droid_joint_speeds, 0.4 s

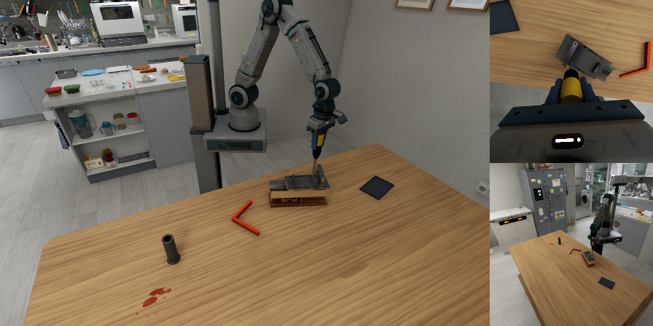R joints 27 18 -17 120 8 43 0, 369 -278 270, 1 0 -100, -76 -65 -1, 34. Torso joints 580. Base. Camera 133 -1153 811, -5 81 -59, 100 5 -2

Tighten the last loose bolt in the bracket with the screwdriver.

[-0.01, -0.04, -0.01, -0.02, -0.02, 0.05, 0.02, 0.78, 0.000, 0.000, 0.000, 0.000]
